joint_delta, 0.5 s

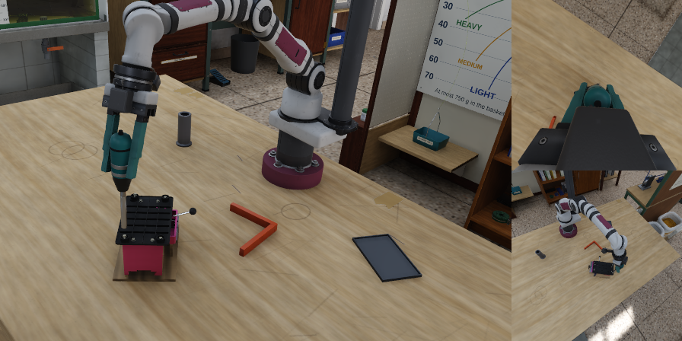R joints -7 47 47 -15 79 -44, 594 104 258, 31 16 -94, 46 -89 0, 37. Camera 973 785 699, -63 -60 -49, -72 68 9

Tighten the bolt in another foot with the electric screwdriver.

R501501505504491501490
